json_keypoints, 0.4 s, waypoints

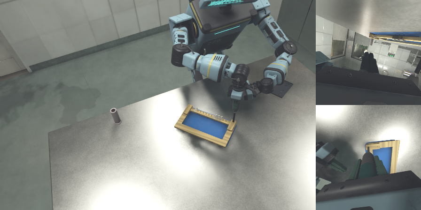R 614 -189 183, 2 0 -100, 73 -69 1, 36. L 472 -137 98, -35 -91 -23, 93 -36 0, 2. Base. Camera 1320 -745 1197, -65 14 -75, 33 93 -12
{"right": {"points": [612.1, -189.3, 303.5, 593.6, -169.4, 183.3, 634.3, -208.0, 183.7]}, "left": {"points": [513.6, -27.7, 125.4, 482.1, -140.6, 97.7, 461.8, -132.9, 97.7]}, "base": [0.0, 0.0, 0.000]}

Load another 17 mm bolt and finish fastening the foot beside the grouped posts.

{"right": {"points": [612.1, -189.3, 305.7, 606.5, -182.0, 185.6, 621.4, -195.3, 185.8]}, "left": {"points": [514.0, -27.7, 125.1, 481.9, -140.4, 97.4, 462.8, -133.2, 97.5]}, "base": [-0.1, -0.2, 0.000]}
